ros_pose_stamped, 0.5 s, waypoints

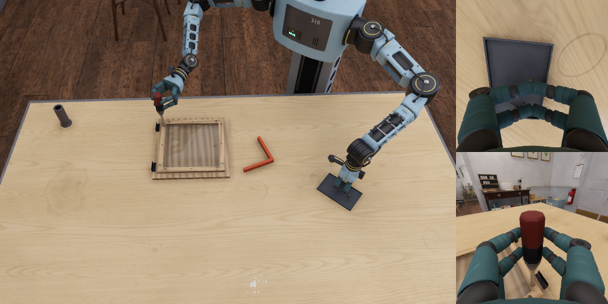R 630 -347 927, 98 9 -16, 9 -100 0, 25, tips 18 -20 131, 19 22 130, -19 22 130, -19 -20 130. L 460 409 780, 0 0 -100, -100 1 0, 0, tips 19 5 108, 19 -4 108, -19 -5 108, -19 6 108. Base. Camera 1314 446 1995, -49 -33 -81, -57 82 1
right_pose: {position: {x: 0.6296, y: -0.3465, z: 0.9275}, orientation: {x: -0.761, y: -0.035, z: -0.647, w: 0.030}}
right_gripper: {position: 0.0254}
right_thumb: {thumb_x: 0.0184, thumb_y: -0.0200, thumb_z: 0.1308}
right_index: {index_x: 0.0186, index_y: 0.0216, index_z: 0.1305}
right_middle: {middle_x: -0.0186, middle_y: 0.0216, middle_z: 0.1304}
right_ring: {ring_x: -0.0186, ring_y: -0.0200, ring_z: 0.1304}
left_pose: {position: {x: 0.4601, y: 0.4093, z: 0.7797}, orientation: {x: 0.704, y: -0.711, z: 0.000, w: 0.000}}
left_gripper: {position: 0.0000}
left_thumb: {thumb_x: 0.0185, thumb_y: 0.0047, thumb_z: 0.1084}
left_index: {index_x: 0.0186, index_y: -0.0044, index_z: 0.1084}
left_middle: {middle_x: -0.0186, middle_y: -0.0052, middle_z: 0.1080}
left_ring: {ring_x: -0.0186, ring_y: 0.0058, ring_z: 0.1080}
base: {forward: 0.0000, left: 0.0000, turn_left: 0.000}

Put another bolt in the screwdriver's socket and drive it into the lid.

right_pose: {position: {x: 0.6222, y: -0.3268, z: 0.9609}, orientation: {x: -0.776, y: 0.020, z: -0.626, w: 0.072}}
right_gripper: {position: 0.0103}
right_thumb: {thumb_x: 0.0179, thumb_y: 0.0044, thumb_z: 0.1206}
right_index: {index_x: 0.0186, index_y: -0.0179, index_z: 0.1068}
right_middle: {middle_x: -0.0186, middle_y: -0.0177, middle_z: 0.1073}
right_ring: {ring_x: -0.0186, ring_y: 0.0170, ring_z: 0.1099}
left_pose: {position: {x: 0.4660, y: 0.3633, z: 0.8125}, orientation: {x: 0.715, y: -0.699, z: -0.002, w: -0.001}}
left_gripper: {position: 0.0001}
left_thumb: {thumb_x: 0.0185, thumb_y: 0.0001, thumb_z: 0.1050}
left_index: {index_x: 0.0186, index_y: 0.0012, index_z: 0.1042}
left_middle: {middle_x: -0.0186, middle_y: 0.0008, middle_z: 0.1040}
left_ring: {ring_x: -0.0186, ring_y: -0.0001, ring_z: 0.1040}
base: {forward: -0.0001, left: 0.0002, turn_left: 0.000}
